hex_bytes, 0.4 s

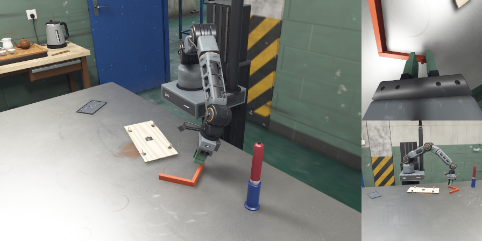R 57 671 972, -33 94 2, 4 -1 100, 21. Base. Camera 1477, -1 47 88, 100 2 0

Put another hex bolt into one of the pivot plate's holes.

81C81583C7E1472904C80800800800
